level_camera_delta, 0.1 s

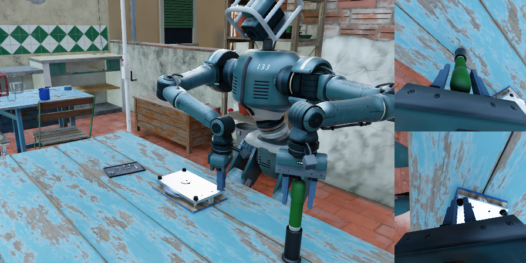R 85 520 1069, 0 100 0, -34 0 -94, 15. L 244 404 752, 0 100 0, -94 0 34, 47. Base. Camera 567, 0 30 96, 100 -1 0

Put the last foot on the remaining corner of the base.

R500500499500500500515 L499500499500500500460
